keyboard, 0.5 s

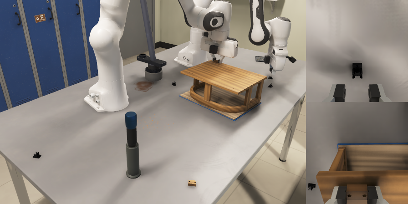R 325 471 1324, 1 100 0, 67 -1 -74, 23. L 664 571 1423, 0 100 0, -11 0 -99, 28. Camera 620, 0 47 88, 100 0 0

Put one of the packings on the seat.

R> f3 z10
